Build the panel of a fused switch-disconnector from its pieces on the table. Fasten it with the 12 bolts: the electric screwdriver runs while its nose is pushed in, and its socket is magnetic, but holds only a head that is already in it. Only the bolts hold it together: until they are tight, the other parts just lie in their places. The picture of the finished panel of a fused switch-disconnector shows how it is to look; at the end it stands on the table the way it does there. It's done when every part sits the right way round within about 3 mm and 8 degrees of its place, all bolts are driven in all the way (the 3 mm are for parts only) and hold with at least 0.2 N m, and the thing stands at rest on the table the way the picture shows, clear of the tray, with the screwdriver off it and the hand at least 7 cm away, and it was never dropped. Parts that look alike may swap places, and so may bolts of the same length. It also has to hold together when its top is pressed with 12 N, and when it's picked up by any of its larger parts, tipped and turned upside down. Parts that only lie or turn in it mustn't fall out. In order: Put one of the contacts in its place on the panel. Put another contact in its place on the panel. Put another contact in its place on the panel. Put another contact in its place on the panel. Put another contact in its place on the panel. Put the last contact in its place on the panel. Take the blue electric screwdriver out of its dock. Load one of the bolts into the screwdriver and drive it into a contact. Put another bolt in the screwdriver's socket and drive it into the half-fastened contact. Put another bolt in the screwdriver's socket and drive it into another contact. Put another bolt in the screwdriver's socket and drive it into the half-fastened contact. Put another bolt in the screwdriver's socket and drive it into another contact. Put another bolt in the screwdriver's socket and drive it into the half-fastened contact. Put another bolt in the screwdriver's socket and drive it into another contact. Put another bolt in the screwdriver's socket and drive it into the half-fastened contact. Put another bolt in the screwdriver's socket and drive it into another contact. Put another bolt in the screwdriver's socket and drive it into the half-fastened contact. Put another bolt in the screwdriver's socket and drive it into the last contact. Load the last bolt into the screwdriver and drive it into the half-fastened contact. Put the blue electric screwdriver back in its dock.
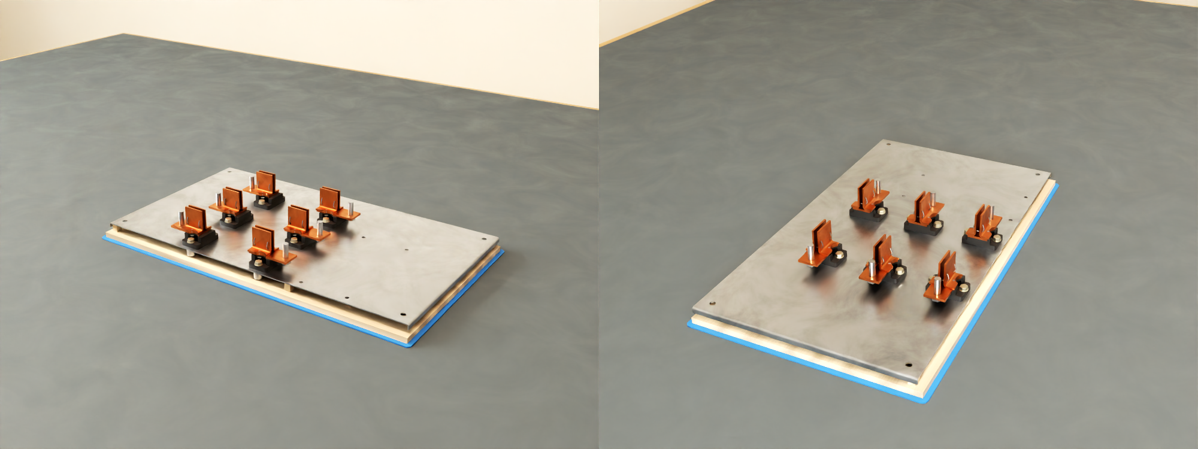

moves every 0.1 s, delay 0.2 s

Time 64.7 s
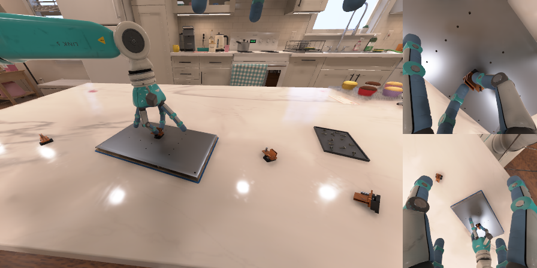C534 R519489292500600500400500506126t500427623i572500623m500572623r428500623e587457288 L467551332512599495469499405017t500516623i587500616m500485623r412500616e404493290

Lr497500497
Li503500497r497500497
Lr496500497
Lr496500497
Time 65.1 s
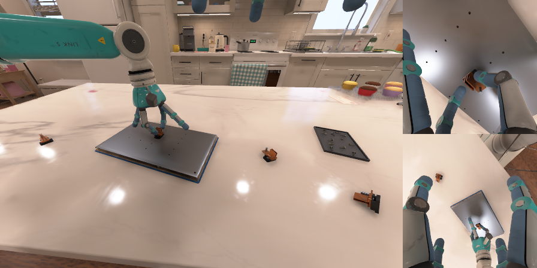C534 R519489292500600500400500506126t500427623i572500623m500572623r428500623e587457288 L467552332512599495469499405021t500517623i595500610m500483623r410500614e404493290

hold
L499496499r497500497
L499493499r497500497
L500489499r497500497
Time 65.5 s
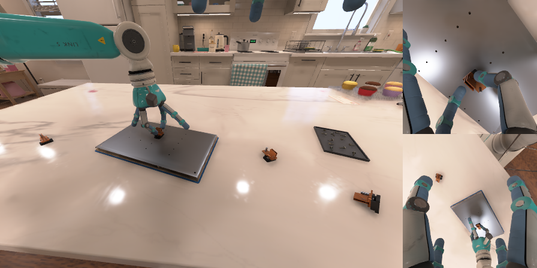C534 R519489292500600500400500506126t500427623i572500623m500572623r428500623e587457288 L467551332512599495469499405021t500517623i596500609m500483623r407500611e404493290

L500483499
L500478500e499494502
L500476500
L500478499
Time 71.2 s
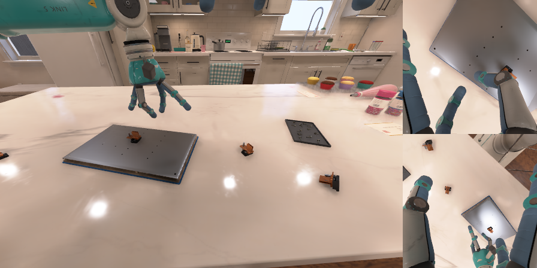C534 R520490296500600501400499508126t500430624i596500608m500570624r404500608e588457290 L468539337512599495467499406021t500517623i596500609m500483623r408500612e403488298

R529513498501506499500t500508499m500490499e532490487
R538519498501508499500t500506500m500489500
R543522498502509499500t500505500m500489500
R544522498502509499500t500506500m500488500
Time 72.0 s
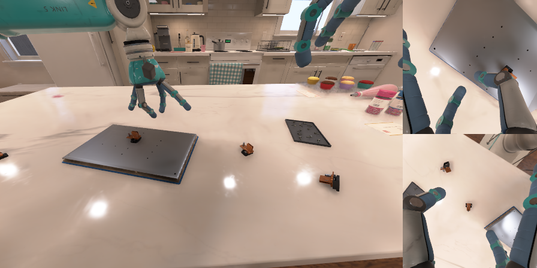C533 R555505294503600504405502530077t500451623i596500608m500542623r404500608e623459275 L474538336512599495467499406021t500517623i596500609m500483623r408500612e408487298

R545521498502509499500t500507500m500487500
R545521497502509499500t500511500m500488500
R544521497502509499500t500512500m500494500
R545521498502510499500t500512500m500495500
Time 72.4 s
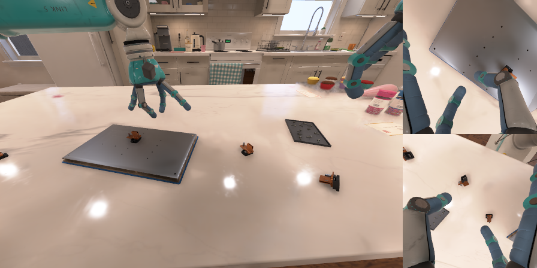C533 R572514294505600506409502541056t500459623i596500608m500530624r404500608e637463260 L474538336512599495467499406021t500517623i596500609m500483623r408500612e409487298

R544522498502509499500t500510500m500498500
R544523497502509498500t500509497i498500502m500484494r502500502
R544522497503510499500t500519491i495500504m500471484r505500504
R544521498503510499500t500522488i495500504m500468479r505500504
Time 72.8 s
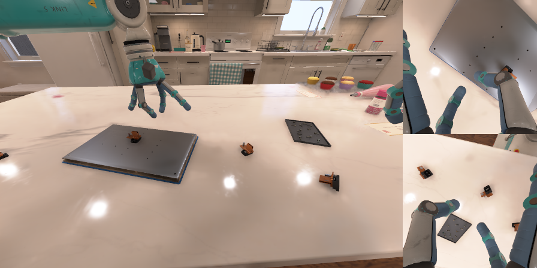C533 R591524293507599508415502553036t500474623i596500608m500523623r404500608e646463244 L474538336512599495467499406021t500517623i596500609m500483623r408500612e408487298

R542520499502509499500t500497503i502500499m500512505r498500499
R538520499502507499500
R536521499502507499500m500522511
R529522499502506500500
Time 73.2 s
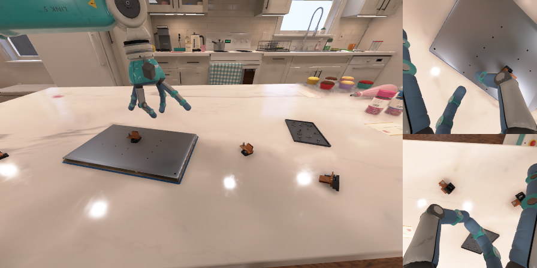C533 R610534293510599510424501564007t500485619i594500611m500506616r406500611e649462233 L474538337512599495467499406021t500517623i596500609m500483623r408500612e408487298

R518522500501504500500t500499500
R509518501
R504512501t500499500
R501505500
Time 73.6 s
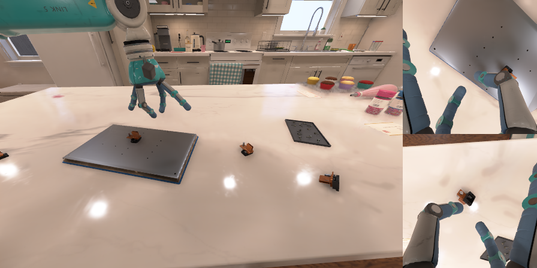C533 R621544293511599511428500570030t500478623i596500609m500522623r404500609e650464230 L474538337512599495467499406021t500517623i596500609m500483623r408500612e408487298

hold
hold
hold
hold
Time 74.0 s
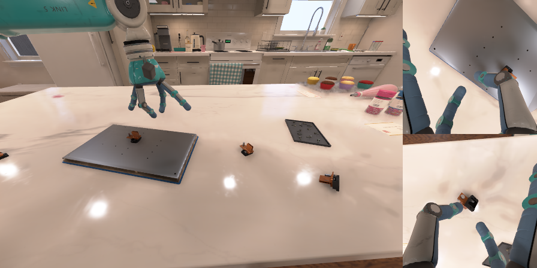C533 R621547293511599511428500570031t500477623i596500609m500522623r404500609e650465231 L474538337512599495467499406021t500517623i596500609m500483623r408500612e409487298

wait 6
R500499499
R501502500
R501508501
R501513502
R501516502501501500500
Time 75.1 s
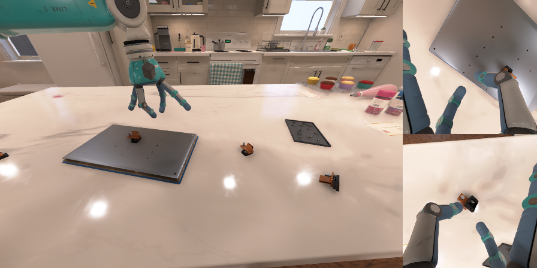C534 R616549295511599511428500570031t500477623i596500609m500522623r404500609e645467233 L468539337512599495467499406021t500517623i596500609m500483623r408500612e403488298

R501513501
R501507501
R500502500
R500500500
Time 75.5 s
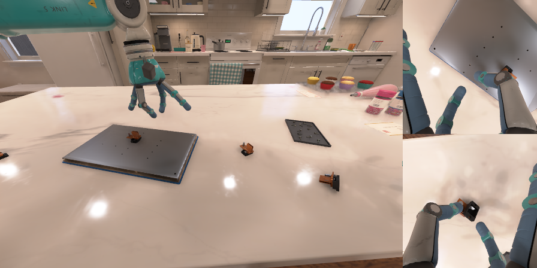C533 R622554294511599512429500570031t500477623i596500609m500522623r404500609e650470232 L474538336512599495467499406021t500517623i596500609m500483623r408500612e409487298

R500500499
hold
hold
Rt500505500m500495500
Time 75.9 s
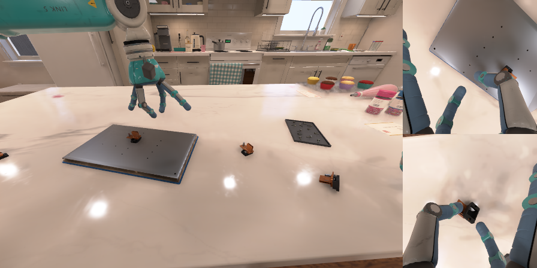C533 R622555294511599512429500570031t500477623i596500609m500522623r404500609e650470233 L474538336512599495467499406021t500517623i596500609m500483623r408500612e409487298

R500498500
Rt500505500m500495500
Rt500506500m500495500
Rm500495500
Rt500506500m500495500
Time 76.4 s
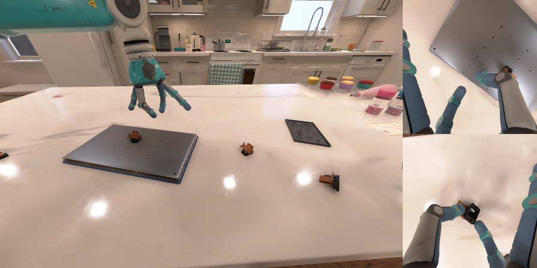C533 R622555294511599512429500570022t500482623i596500609m500518623r404500609e650470233 L474538337512599495467499406021t500517623i596500609m500483623r408500612e409487298

Rm500499500
Rt500504498i499500501m500494497r501500501
Rt500505496i495500504m500489494r505500504
hold
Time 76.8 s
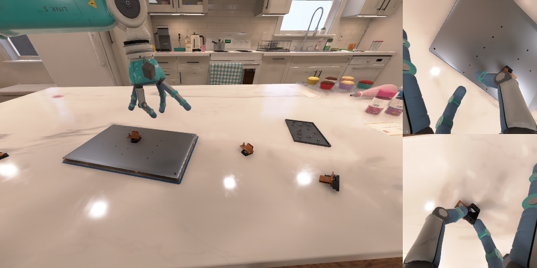C533 R622555294511599512429500570016t500487624i596500609m500516624r404500609e650470233 L474538336512599495467499406021t500517623i596500609m500483623r408500612e409487298

Rt500507497i495500504r505500504
Ri495500504m500491496r505500504
Ri495500504r505500504
Ri494500504r506500504
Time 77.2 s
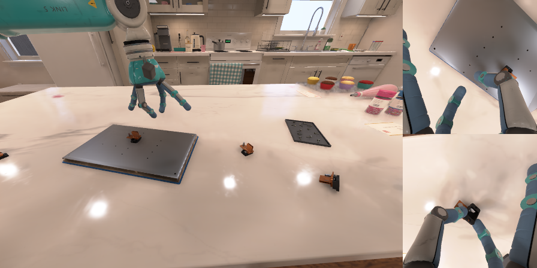C533 R622555294511599512429500570014t500486623i591500613m500514623r409500613e650470233 L474538336512599495467499406021t500517623i596500609m500483623r408500612e409487298

Ri494500504m500490496r505500504
Rr504500503
Ri496500502
Rr499500499
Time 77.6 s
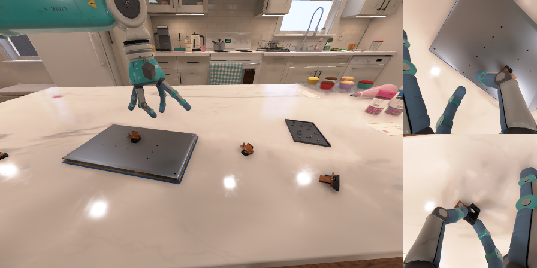C533 R622555294511599512429500570014t500487623i584500617m500515623r415500617e650470233 L474538336512599495467499406021t500517623i596500609m500483623r408500612e409487298

Ri498500501
Ri498500501r497500498
Ri498500501
hold
hold
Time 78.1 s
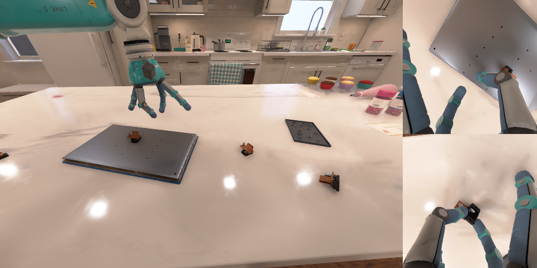C533 R622555294511599512429500570014t500487623i580500619m500515623r416500618e650470233 L474538337512599495467499406021t500517623i596500609m500483623r408500612e409487298

hold
hold
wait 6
R500495499t500511494i501500500m500484491 L500497498499497498500
R500491499t500516491i499500500m500477486 L501494495498492496500
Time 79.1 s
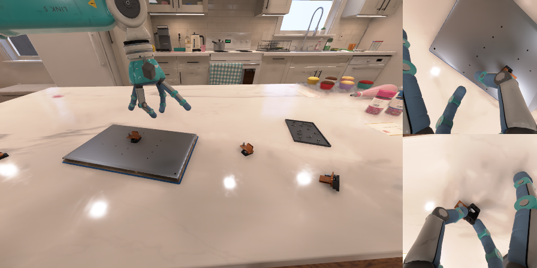C533 R622555294511599512429500570014t500487623i580500620m500515623r413500616e650470233 L474538336512599495467499406021t500517623i596500609m500483623r408500612e409487298

R499484499500499500500t500517490i498500501m500476485r501500501 L502490490496483492500
R498478500500498500500i497500501m500477486 L504487484494474487500
R492476500500495502500i497500501 L504484479490467484500
R485478500499490504500r501500501 L505482477486464483500
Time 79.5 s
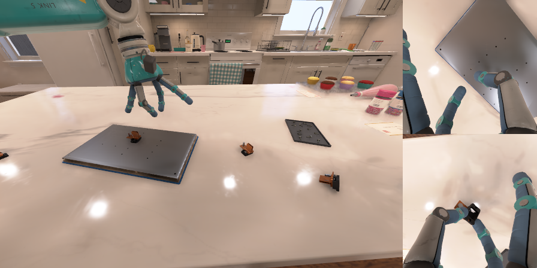C533 R621548294511599512427500569013t500487623i578500621m500514623r414500617e650467231 L476534331528596494496494400021t500517623i596500609m500483623r408500612e403489295

R473482502500482506500 L506481477483463482500
R462487504500474509500 L506482477480464481500
R454489505501469511500e497502512 L505482477477466481500
R452489504503468512500 L505482477474468481500e479517476
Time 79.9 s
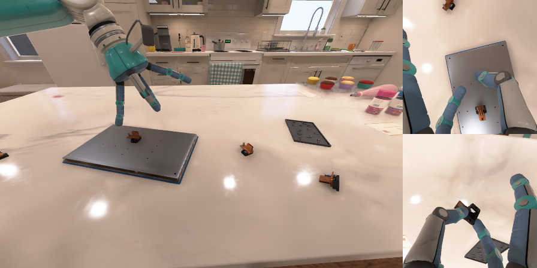C533 R610543296499599513413493549013t500487623i576500621m500514623r416500618e649466233 L479527323553584493538469413021t500517623i596500609m500483623r408500612e392495286

R453491503505469511500e496506513 L506482477472470482500
R454493503505470511500 L507485476469472482500e484521476
R456489505507471511500e495507515 L506482481472476483500
R457493504508471511500 L504489482475482486500
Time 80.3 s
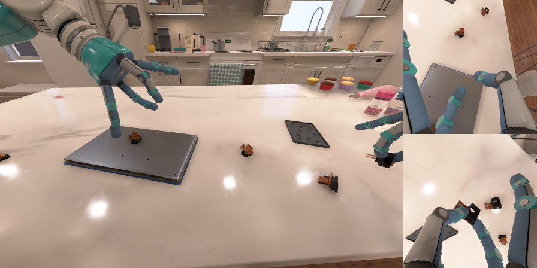C534 R584541299477596513403476504013t500487623i576500621m500514623r416500618e643470239 L476521313577563492554428457021t500517623i596500609m500483623r408500612e378502276

R456489505511471511500 L503488488482488490500
R454491504513471511500 L502495492490494495500
R452491504515471512500 L502497496496497498500
R452491505516472512500 L501498499499499499500
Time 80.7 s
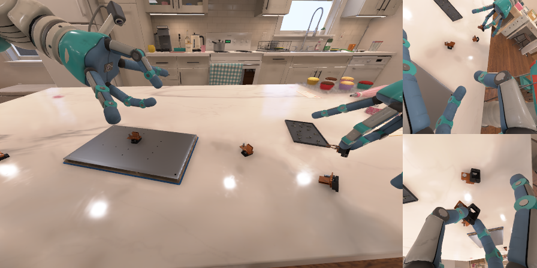C534 R563536305454588512419464454013t500487623i576500621m500514623r416500618e641475250 L480516312587548493548413490021t500517623i596500609m500483623r408500612e376506275

R453491505517473512500
R455492505518475511500
R456493504519477511500e486520518 L502500499
R457493504519478511500 L506502499
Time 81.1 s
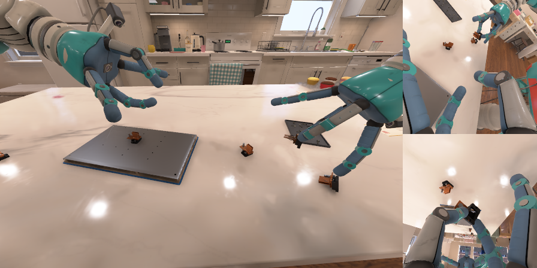C534 R543534303437577511447468422013t500487623i576500621m500514623r416500618e634485254 L478516308588548493547412491021t500517623i596500609m500483623r408500612e375507269

R456492504521479511500 L513505498
R454491505523479512500 L520508497
R455492503523480512500i500500501 L524511497
R458492503523483511500 L525511498
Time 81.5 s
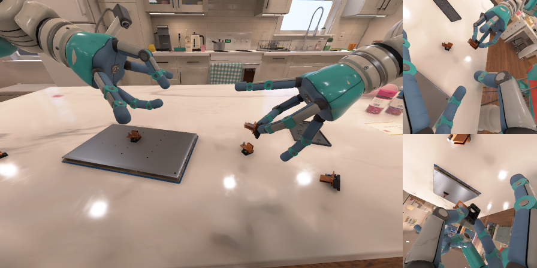C534 R523530306422562509480489403013t500487623i576500621m500514623r416500618e626494262 L484518308588548493547412491021t500517623i596500609m500483623r408500612e378509272

R468493503518488509500 L521509498
R480495501512492506500i499500500 L514506498
R490497500506496503500i500500499 L507502498
R496498499503499501500 L503500499
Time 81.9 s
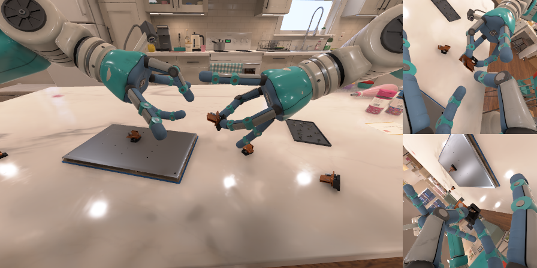C533 R514526306413548507500515401013t500487623i575500622m500514623r416500618e623502265 L498522306588548493547412490021t500517623i596500609m500483623r408500612e390511275

hold
hold
Ri500500501
hold
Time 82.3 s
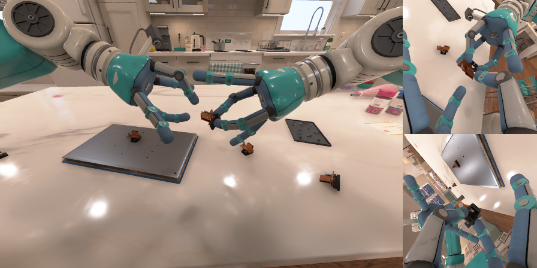C533 R513526306412548508500516401013t500487623i576500621m500514623r416500618e623502265 L499523306588548493547412490021t500517623i596500609m500483623r408500612e390512275

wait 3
Ri500500499
Ri501500499
Ri500500499
hold
Ri499500500 L500498499
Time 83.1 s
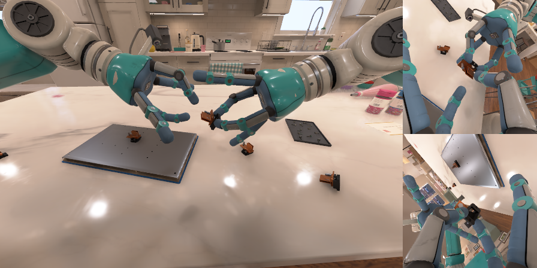C533 R513526306412548508500516401013t500487623i575500621m500514623r416500618e623502265 L499523306588548493547412490021t500517623i596500609m500483623r408500612e390512275

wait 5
L501499499
L504501499500500499500
L508503498501501498500
L512506498501501498500
L513506499501500498500
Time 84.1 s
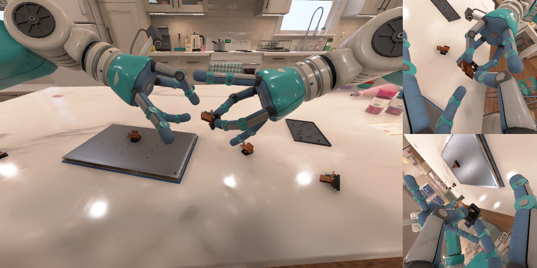C534 R508527307412548508500516401013t500487623i575500621m500514623r416500618e618503267 L494524307588547493546412490021t500517623i596500609m500483623r408500612e386514276

L510504499
L505501499
L502499499
L501499499
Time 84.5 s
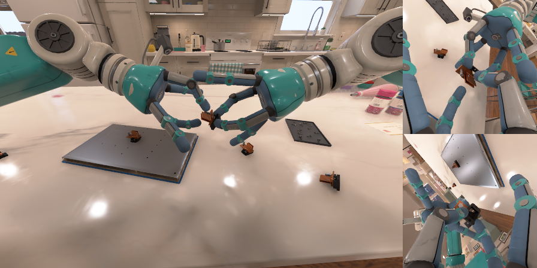C533 R513526306413548508500516401013t500487623i575500621m500514623r416500618e623502265 L504526306589545493544411489021t500517623i596500609m500483623r408500612e395515276

hold
hold
Lt500495500m500505500
hold
Lt500495500m500506500
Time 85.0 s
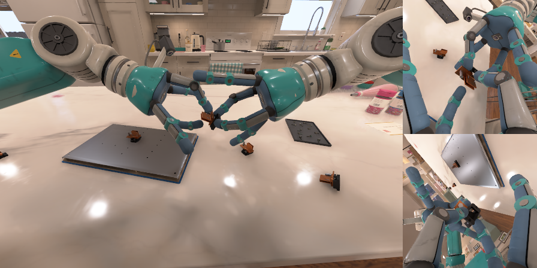C533 R513526306413548508500516401013t500487623i575500621m500514623r416500618e623502265 L505526306589545493544411489021t500517623i596500609m500483623r408500612e395515276

Lt500495500m500506500
Lt500495500m500506500
Lt500495500m500506500
Lt500495500m500507499
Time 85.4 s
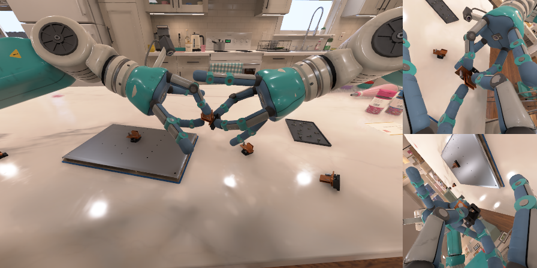C533 R513526306413548508500516401013t500487623i575500621m500514623r416500618e623502265 L505526306589545493544411489006t500510623i596500609m500490624r408500612e395515276

Lt500498499m500504498
Lt500495496i497500502m500509494r498500498
Lt500494495i495500504m500510493r501500501
Lt500492496i495500504m500510495r503500502
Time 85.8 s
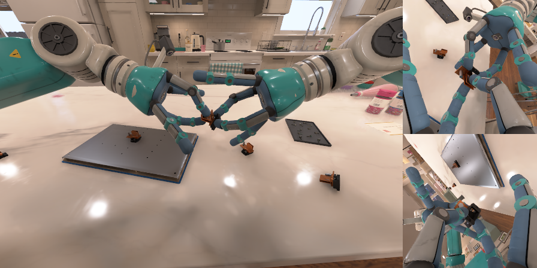C533 R513526306413548508500516401013t500487623i575500621m500514623r416500618e623502265 L505526306589545493544411489003t500508624i596500609m500492624r407500612e395515276

Li495500504r503500502
Lt500493497i495500504r503500502
Li494500504r505500503
Li494500504r506500504
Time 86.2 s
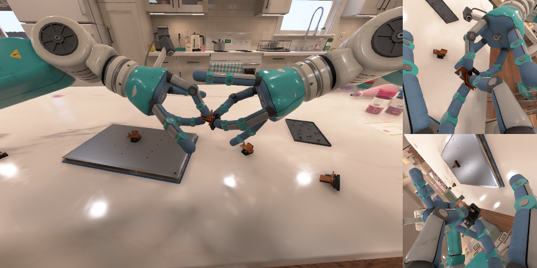C533 R513526306412548508500516401013t500488623i575500621m500514623r416500618e623502265 L505526306589545493544411489002t500508623i590500613m500492624r411500614e395515276

Li494500504m500510494
Li495500503r505500503
Li495500503
Lm500510495
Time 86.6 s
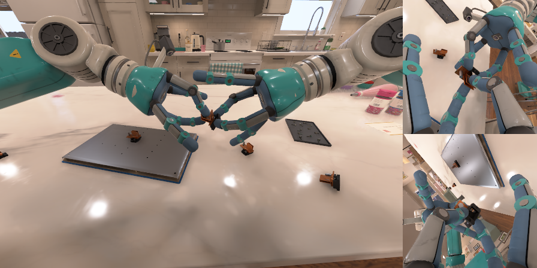C533 R513526306413548508500516401012t500488623i575500621m500514623r416500618e623502265 L505526306589545493544411489001t500508623i583500618m500492624r417500618e395515276

Lr502500501
Rt500515491
hold
hold
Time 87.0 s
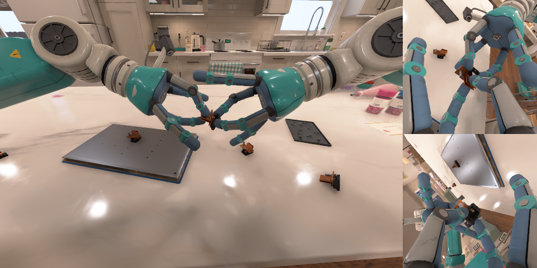C533 R513526306412548508500516401012t500488623i575500621m500514623r416500618e623502265 L505526306589545493544411489002t500508623i579500620m500492624r421500620e395515276

Rm500477486 Lr501500500
hold
R500498500
hold
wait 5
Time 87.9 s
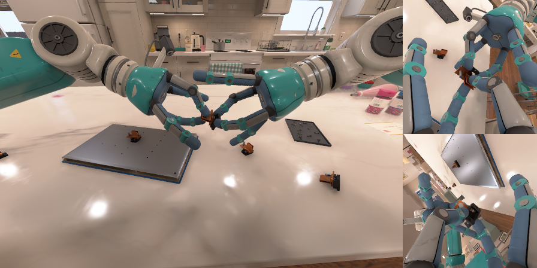C533 R513526306413548508500516401012t500488623i575500621m500514623r416500618e623502265 L505526306589545493544411489002t500508623i579500620m500492624r421500620e395515276

hold
Rt500509495m500485492
Rt500502499m500497499
Rt500499500m500501500r499500500
Rt500498500m500502500
Rt500497500m500503500
Rt500493500i504500498m500506500r498500498
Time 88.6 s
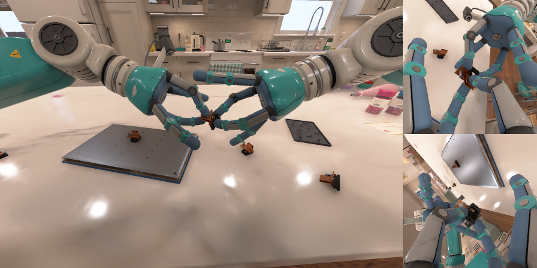C533 R513526306413548508500516401016t500486623i575500621m500516624r416500618e623502265 L505526306589545493544411489002t500508623i579500620m500492624r421500620e395515276

Rt500492500i510500495m500507500r493500495
Ri515500492m500505500r491500493
Ri512500493r491500493
Ri511500492r494500495
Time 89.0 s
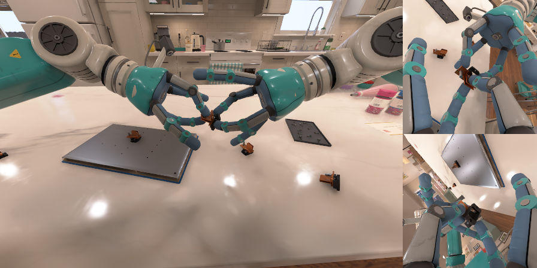C533 R513526306412548508500516401029t500479623i581500619m500521623r412500615e623502265 L505526306589545493544411489002t500508623i579500620m500492624r421500620e395515276

Ri508500494r496500497
R501498499
R504496499r499500499
R509493498
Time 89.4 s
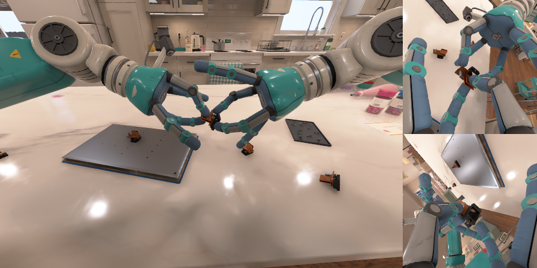C533 R513526306412548508500516401032t500477623i595500610m500523623r404500609e623502265 L505526306589545493544411489002t500508623i579500620m500492624r421500620e395515276

R515491498 L500498499501501501500
R521488497499500500500r498500498e515488490 L499498500502501502500
R526488496498501497500 L497499504505503504500
R532493494495504493500 L494501508511506508500
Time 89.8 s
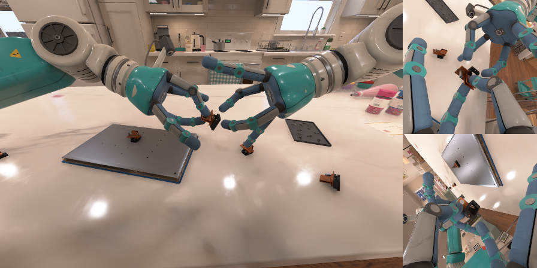C534 R513525306412548508500516401032t500477623i596500609m500523623r406500611e622501263 L499527307589546493545412488002t500508623i579500620m500492624r421500620e390516277

R537500492491508488500 L490503512517510513500
R541506490487511483500r497500497 L486503517523515518500
R542510489485514480500 L483504521526519522500
R541512489486515480500 L482505522525522524500
